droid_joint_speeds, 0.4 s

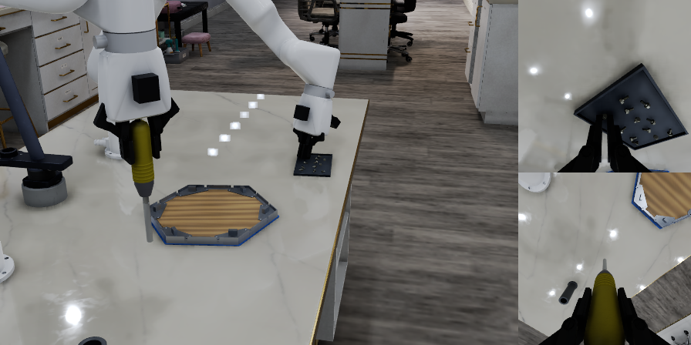R joints 52 -31 -44 125 -21 79 -119, 429 -349 298, 0 0 -100, 70 72 0, 34. L joints -6 32 -3 105 16 55 35, 574 367 31, -16 -22 -96, 80 -60 0, 7. Camera 814 -1153 620, -22 89 -39, 97 23 -2

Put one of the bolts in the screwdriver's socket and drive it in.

[0.24, 0.13, 0.19, -0.01, 0.16, -0.06, -0.05, 1.00, 0.00, 0.00, 0.00, 0.00, 0.00, 0.00, 0.00, 0.91]
